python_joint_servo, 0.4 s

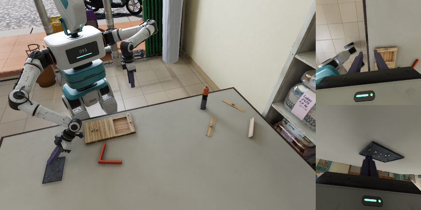R joints 77 41 -111 84 -127 99 146, 469 -450 786, -4 -75 -66, 100 -5 0, 2. L joints 111 44 -100 114 -75 88 141, 400 171 993, 1 0 -100, 95 -31 0, 43. Torso joints 348. Base. Camera 1353 -382 1761, -58 47 -66, 64 77 -2
right.servo_j([1.346, 0.717, -1.939, 1.464, -2.220, 1.735, 2.541])
right.gripper.move(0.002)
left.servo_j([1.942, 0.770, -1.746, 1.997, -1.301, 1.542, 2.458])
left.gripper.move(0.043)
torso.move(0.348)
base.move(0.000, 0.000, 0.000)

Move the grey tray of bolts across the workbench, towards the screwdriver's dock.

right.servo_j([1.348, 0.668, -1.991, 1.435, -2.219, 1.756, 2.578])
right.gripper.move(0.016)
left.servo_j([1.943, 0.770, -1.744, 1.995, -1.298, 1.544, 2.457])
torso.move(0.347)
